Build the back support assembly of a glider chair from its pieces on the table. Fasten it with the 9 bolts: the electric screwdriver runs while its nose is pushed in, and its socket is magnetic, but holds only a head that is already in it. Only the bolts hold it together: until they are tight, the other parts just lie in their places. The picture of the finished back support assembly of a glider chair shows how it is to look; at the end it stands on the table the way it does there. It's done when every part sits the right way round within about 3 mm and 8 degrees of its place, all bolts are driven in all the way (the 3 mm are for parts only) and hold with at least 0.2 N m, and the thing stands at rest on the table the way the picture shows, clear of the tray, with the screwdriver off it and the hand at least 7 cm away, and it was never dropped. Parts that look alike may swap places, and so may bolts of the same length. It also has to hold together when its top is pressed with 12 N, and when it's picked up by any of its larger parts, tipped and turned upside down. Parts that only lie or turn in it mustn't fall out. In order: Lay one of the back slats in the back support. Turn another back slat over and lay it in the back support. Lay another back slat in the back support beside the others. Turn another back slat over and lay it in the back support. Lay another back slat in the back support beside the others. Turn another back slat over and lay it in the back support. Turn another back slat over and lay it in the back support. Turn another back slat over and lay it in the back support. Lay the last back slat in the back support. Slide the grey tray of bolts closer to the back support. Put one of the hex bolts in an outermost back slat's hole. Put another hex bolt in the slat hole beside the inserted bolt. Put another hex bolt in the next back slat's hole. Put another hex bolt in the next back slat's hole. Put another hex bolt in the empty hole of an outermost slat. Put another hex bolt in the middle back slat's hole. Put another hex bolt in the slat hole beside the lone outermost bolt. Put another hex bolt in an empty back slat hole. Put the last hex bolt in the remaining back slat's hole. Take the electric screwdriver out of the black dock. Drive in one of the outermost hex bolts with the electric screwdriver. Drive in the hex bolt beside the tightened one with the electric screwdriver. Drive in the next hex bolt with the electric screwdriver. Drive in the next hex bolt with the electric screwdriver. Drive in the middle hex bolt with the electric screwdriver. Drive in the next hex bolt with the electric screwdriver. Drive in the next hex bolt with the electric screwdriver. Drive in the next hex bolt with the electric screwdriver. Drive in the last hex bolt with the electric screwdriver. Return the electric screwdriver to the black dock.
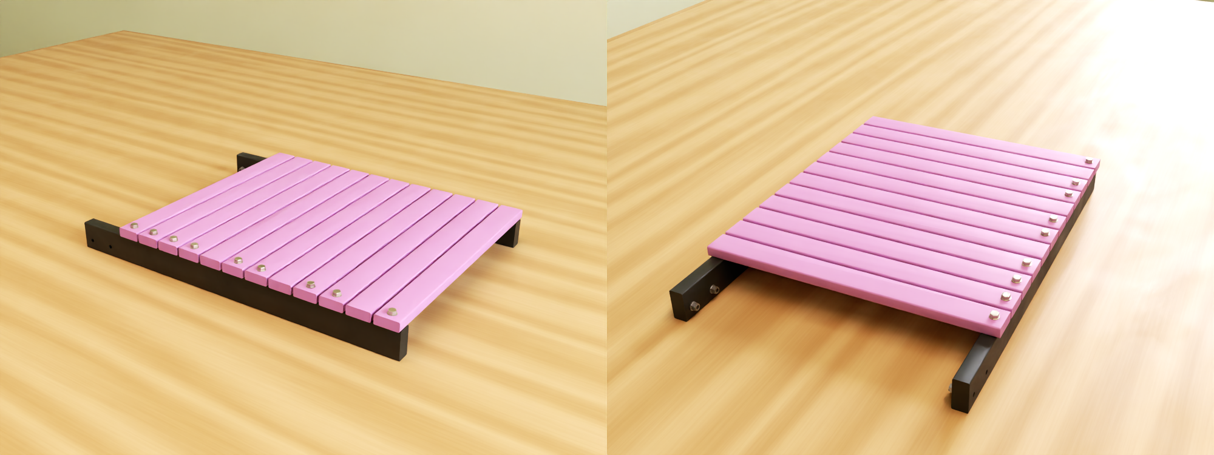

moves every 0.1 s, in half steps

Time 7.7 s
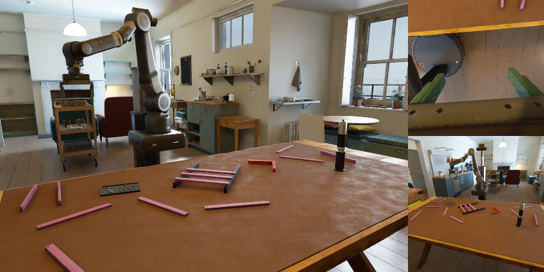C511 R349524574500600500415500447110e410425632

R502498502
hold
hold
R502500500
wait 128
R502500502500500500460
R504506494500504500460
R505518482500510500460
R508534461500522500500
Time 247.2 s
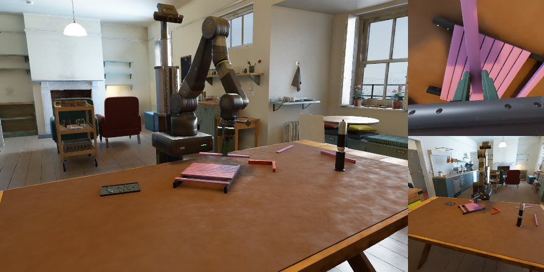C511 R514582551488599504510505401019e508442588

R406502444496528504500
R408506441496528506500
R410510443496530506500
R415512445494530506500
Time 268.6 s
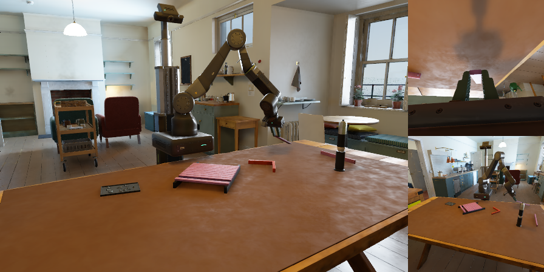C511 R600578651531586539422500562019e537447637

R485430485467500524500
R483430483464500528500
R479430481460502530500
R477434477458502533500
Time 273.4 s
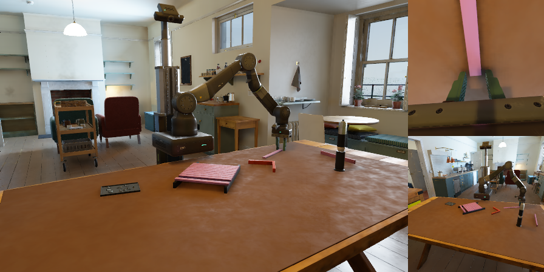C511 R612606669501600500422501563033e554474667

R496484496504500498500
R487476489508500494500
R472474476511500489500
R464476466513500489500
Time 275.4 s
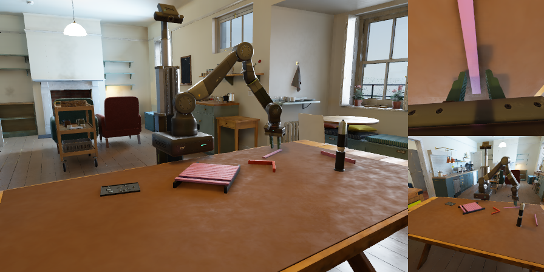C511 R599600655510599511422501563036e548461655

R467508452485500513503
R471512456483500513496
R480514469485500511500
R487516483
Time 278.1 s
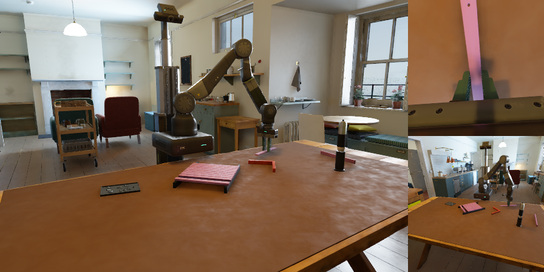C511 R581600639497600500424497565019e546458650

R416480433501512512500
R420484429501514512500
R423486427503518510500
R425486422502520508500
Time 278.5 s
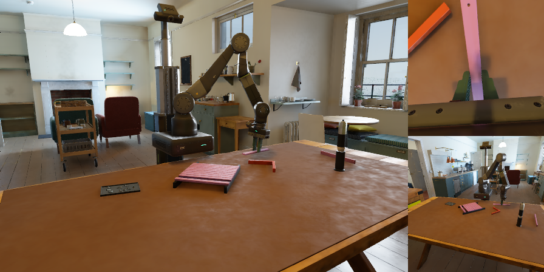C511 R564597624490599503433491573019e542452639

R423486421502522508500
R425488420502524508500
R427488420502528506500
R431488420502530504500
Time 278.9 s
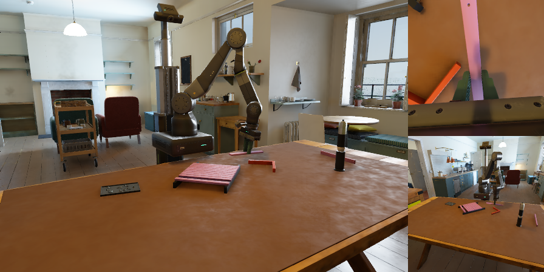C511 R548594606486599508449486585019e537448624

R435488420502530500500
R437490416502532500500
R439492414502534498500
R441492411500534496500
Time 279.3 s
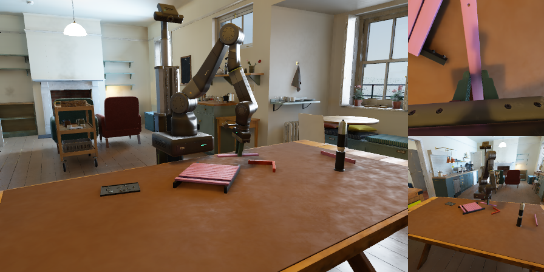C511 R535592588490599513470485594019e529446607

R443492411498534494500
R444494409498534494500
R446494407498534492500
R450494405496532492500
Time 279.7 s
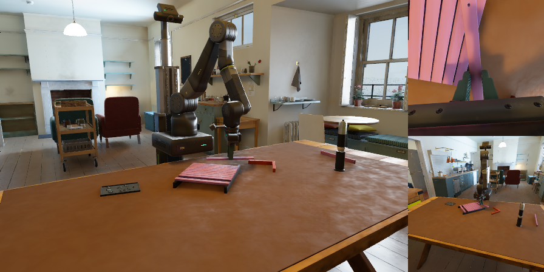C511 R523591568499599513494486599019e517445591

R452492405494530492500
R454492405491528491500
R458490404489528491500
R462490402487524491500
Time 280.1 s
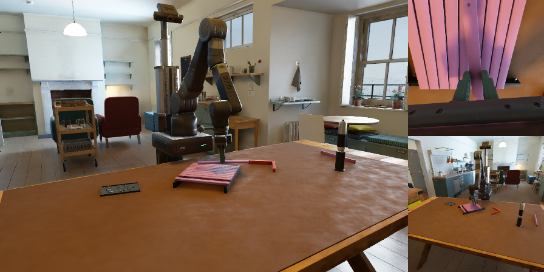C511 R514589547508599507515492599019e505445580

R466492402487520491500
R470496404487518491500
R479498411490514493500
R486500427490510493500
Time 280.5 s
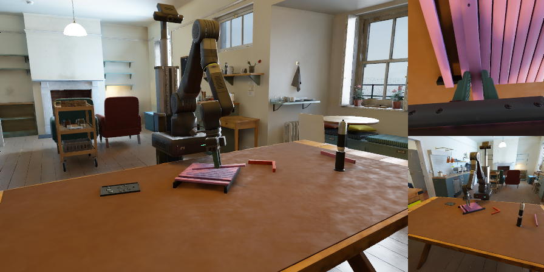C511 R508589527515599498526498597019e497448572

R491502446492506494500
R496504464494504498500
R499504482
hold
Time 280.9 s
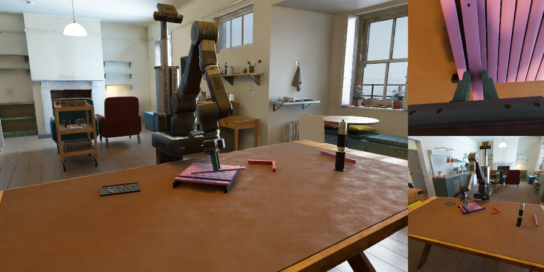C511 R507590520516599494528501596019e496450568

R500498500
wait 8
R498500502
R484502503
R468506506502500504500
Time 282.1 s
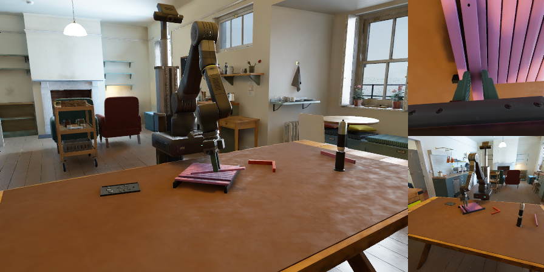C511 R507590520516599494528501596019e495450568

R448510509505500514500
R438516510505500522500
R446520509505500522500
R460522508505500516500
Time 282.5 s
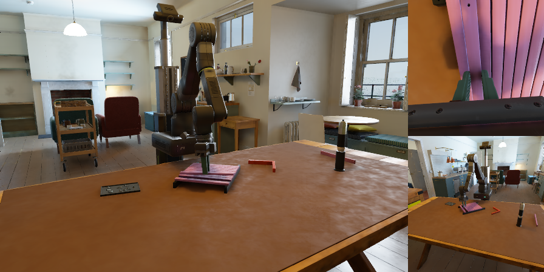C511 R495594522504600498528501596019e494452565

R480518505503500510500
R492514502
R500512502
R500512502
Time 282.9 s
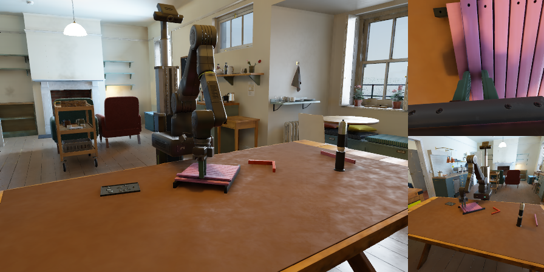C511 R492597522500600499528501596019e495455563

hold
R500500500
hold
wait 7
R502498502
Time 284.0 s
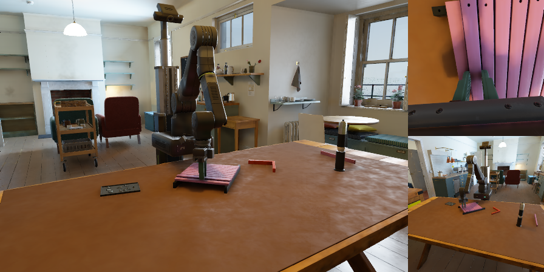C511 R493598522500600499528501596019e495456562

hold
hold
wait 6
R500498500500500500514
R500498500500500500507
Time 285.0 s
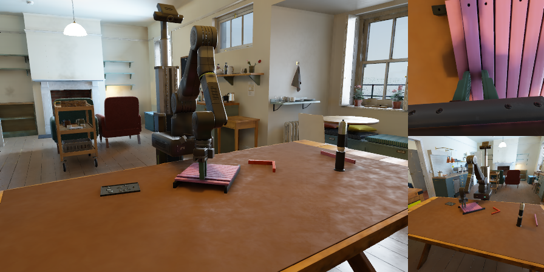C511 R493598522500600499528501596019e495456562

hold
hold
hold
hold
R500498502
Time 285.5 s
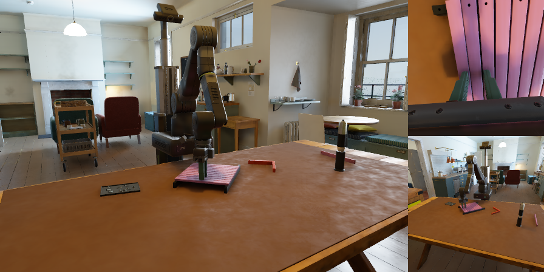C511 R493598522500600499528501596026e495456562

R500486502
R502472502500500500510
R508452502
R514436499
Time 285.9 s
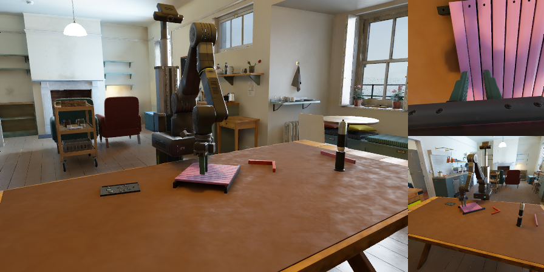C511 R494591522500600499528501596032e494452566

R526422496
R536416496
R542418491
R541426487
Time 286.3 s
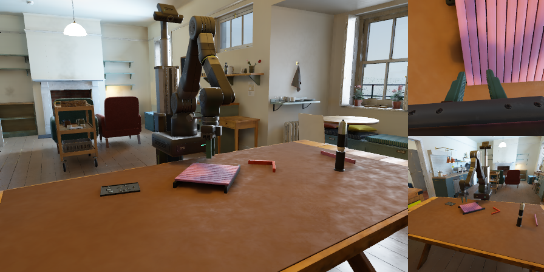C511 R502574520500600499528501596036e493443576

R535440490
R528450492
R518464497
R510476499
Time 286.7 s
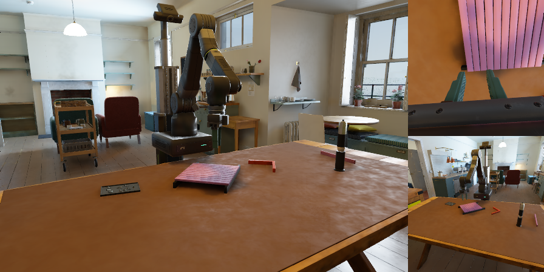C511 R507564518500600499528501596036e494440582

R504488500
hold
hold
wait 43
B500502500
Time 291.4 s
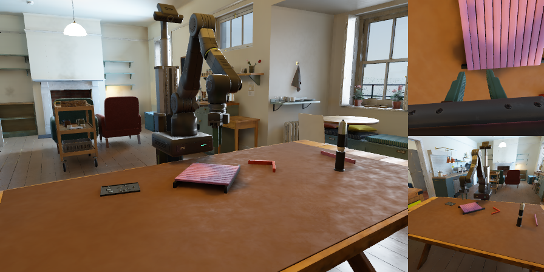C511 R507564518500600499528501596036e493439582

B499509500
B498522500
B496536501
B495548501
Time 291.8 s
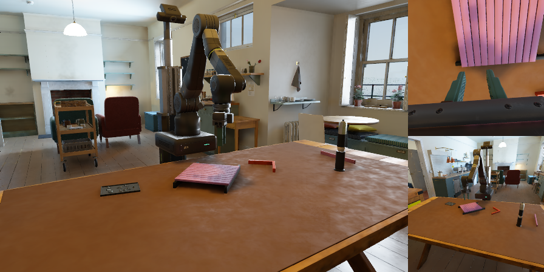C511 R514564523500600500528500596036e500439588

B494556501
B494561501
B494561501
B494558501
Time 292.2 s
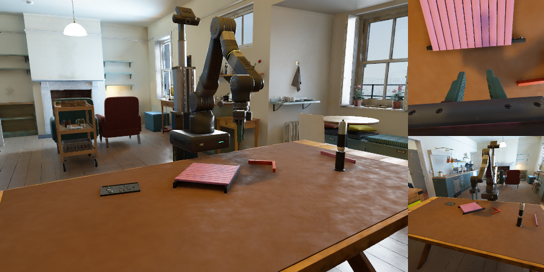C511 R535563539500600499528501596036e521439603

B495551501
B496541501
B497529501
B498515500
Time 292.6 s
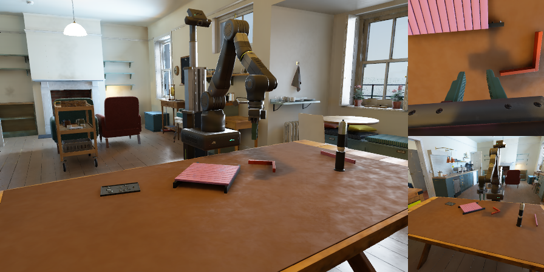C511 R550563550499600499527501596036e536439614

hold
hold
hold
hold
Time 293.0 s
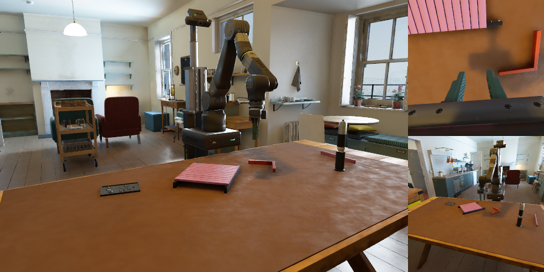C511 R550564550500600499528501596036e536439615

hold
hold
hold
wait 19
R502500504500500500503
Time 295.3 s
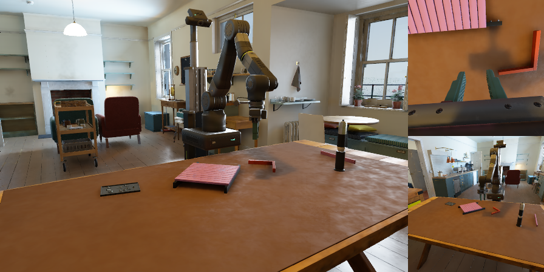C511 R551564551500600499528501596036e536439615

R515502511500498500500
R531508520500496500500
R552512531500494500497
R569516542500492500500
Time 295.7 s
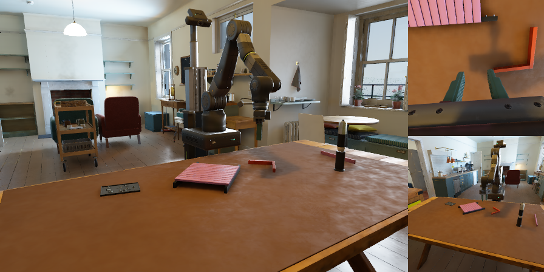C511 R557565554500600500525500597039e540440616

R583516549500488500500
R591518553500486500500
R593520554500486498500
R592522557500486498500
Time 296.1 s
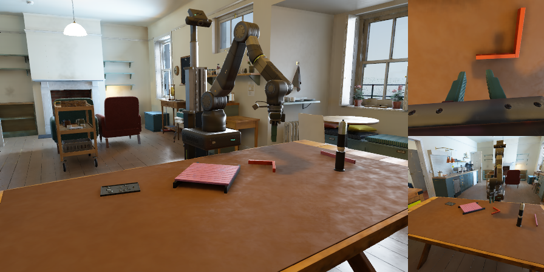C511 R576570565500600499516501599034e550441621

R594522556500486498500
R595522554500486498500
R595524552500484500500
R591524553500484500500
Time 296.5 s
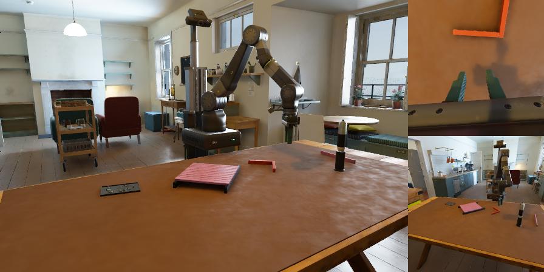C511 R597575577500600499505501600034e562445626

R589522555500486498500
R590522557500486498500
R589524555500484498500
R591524553500484498500
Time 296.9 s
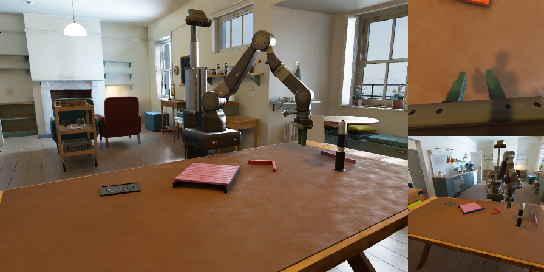C511 R617580589500600499493501600034e574451632

R589520553502486498500
R589518553502486500500
R589520553500484500500
R589522553500484498500
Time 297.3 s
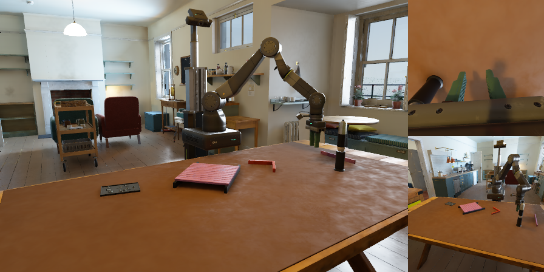C511 R637585600500600499482501598034e585459638

R587520553500486498500
R589520553500486498500
R591522555500484498500
R591524555500486498500
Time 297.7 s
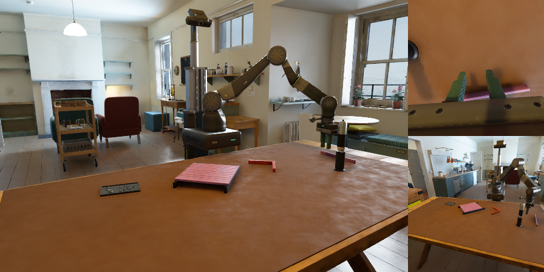C511 R656590611500600499471501596034e596469645

R587524553500488498500
R581522547500488500500
R569518540500490500500
R554514533502492498500
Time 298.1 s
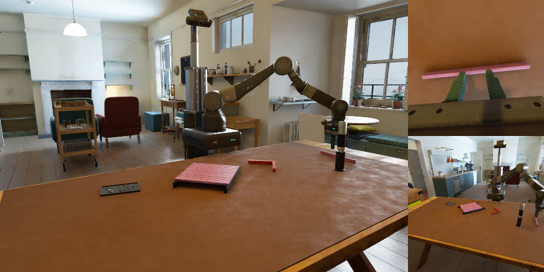C511 R674595622500600499463501593034e605482651

R538508524
R523502515500498498500
R510500507
hold
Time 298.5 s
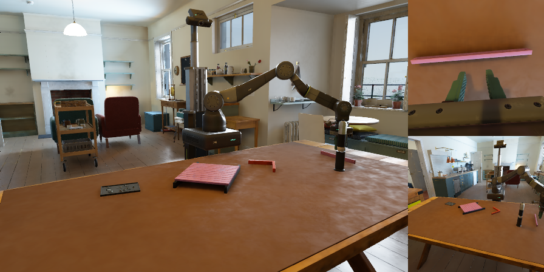C511 R680597625500600499461501592034e607487653

hold
hold
hold
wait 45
R496494502500492500500
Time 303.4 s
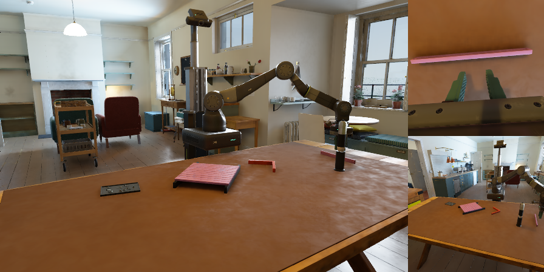C511 R680597625501600499461501592034e607487653

R492486504502482500505
R486480507504468500500
R483478509504454500500
R481480511506442500497
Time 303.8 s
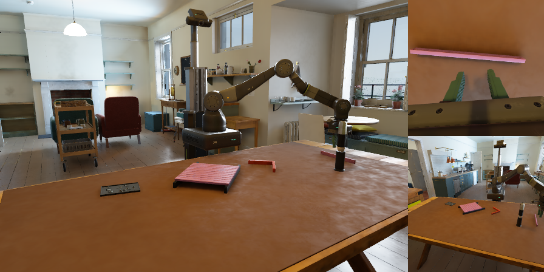C511 R678594626501600501441499581039e606483653

R481482511506434500500
R479486511508430498500
R479492513508428498500
R479496513508430498500
